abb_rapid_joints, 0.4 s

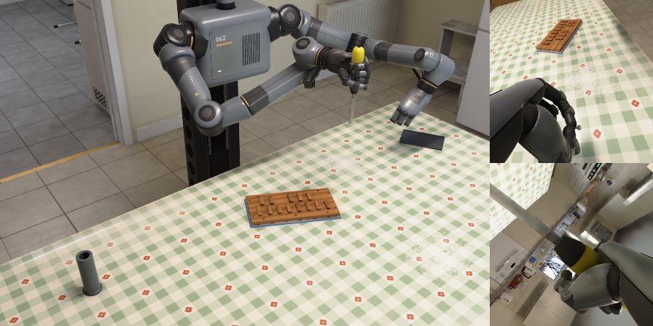R joints 53 12 -50 101 -22 -66 -28, 635 90 383, 94 -35 -2, 35 94 -2, 0, tips 38 58 105, 24 37 71, 6 36 70, -12 32 64. L joints 31 61 -14 81 96 -103 -45, 515 393 119, -38 5 -92, -34 92 20, 0, tips 18 -41 106, 24 -52 108, 6 -44 69, -13 -41 61. Torso joints 597. Base. Camera 1553 -823 950, -72 42 -55, 52 86 -2
T_ROB_R: MoveAbsJ [53.4,12.2,-50.3,101.5,-21.8,-66.4,-27.8], vmax, fine, tool0;
T_ROB_R: g_MoveTo 0.0;
T_ROB_R: Set_thumb [37.9,57.7,105.1];
T_ROB_R: Set_index [24.0,36.5,70.7];
T_ROB_R: Set_middle [5.6,35.6,69.8];
T_ROB_R: Set_ring [-12.4,32.2,63.7];
T_ROB_L: MoveAbsJ [31.0,60.8,-13.9,81.4,95.8,-102.7,-45.2], vmax, fine, tool0;
T_ROB_L: g_MoveTo 0.0;
T_ROB_L: Set_thumb [17.7,-40.6,106.4];
T_ROB_L: Set_index [24.4,-51.9,107.9];
T_ROB_L: Set_middle [5.6,-44.0,68.7];
T_ROB_L: Set_ring [-13.3,-41.3,60.7];
Set_torso [597.3];
Set_base [0.0,0.0,0.0];

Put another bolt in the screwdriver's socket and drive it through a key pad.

T_ROB_R: MoveAbsJ [53.2,12.2,-50.2,101.5,-21.7,-66.4,-27.7], vmax, fine, tool0;
T_ROB_R: Set_thumb [37.0,61.7,103.2];
T_ROB_R: Set_index [23.0,44.5,56.7];
T_ROB_R: Set_middle [7.6,45.6,56.9];
T_ROB_R: Set_ring [-11.4,44.2,53.8];
T_ROB_L: MoveAbsJ [40.0,53.6,-20.6,70.2,97.7,-105.1,-17.8], vmax, fine, tool0;
T_ROB_L: g_MoveTo 0.2;
T_ROB_L: Set_thumb [18.0,-41.3,105.5];
T_ROB_L: Set_index [24.4,-49.0,105.9];
T_ROB_L: Set_middle [5.6,-43.9,68.2];
T_ROB_L: Set_ring [-13.2,-41.0,60.0];
Set_torso [599.9];
